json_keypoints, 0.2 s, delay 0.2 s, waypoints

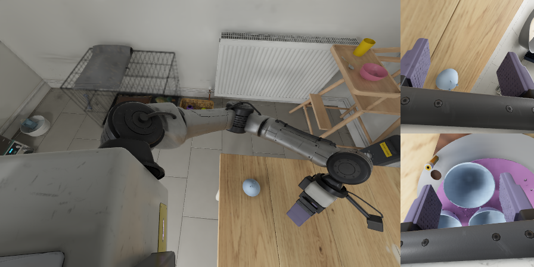R 335 -573 68, -12 11 -99, 66 75 0, 76. L 457 66 141, -37 -48 -79, -83 -22 52, 88. Base. Camera 165 66 628, 4 49 -87, 100 -8 0
{"right": {"points": [350.0, -586.9, 185.9, 303.4, -609.3, 67.4, 367.3, -537.4, 67.7]}, "left": {"points": [501.9, 124.1, 236.5, 412.5, 54.3, 169.6, 501.9, 77.9, 113.2]}, "base": [0.0, 0.0, 0.000]}

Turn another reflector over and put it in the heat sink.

{"right": {"points": [350.2, -586.2, 192.1, 303.6, -608.7, 73.6, 367.4, -536.7, 73.9]}, "left": {"points": [482.4, 155.8, 223.1, 392.3, 106.2, 140.9, 492.1, 112.6, 99.1]}, "base": [0.0, -0.1, 0.000]}
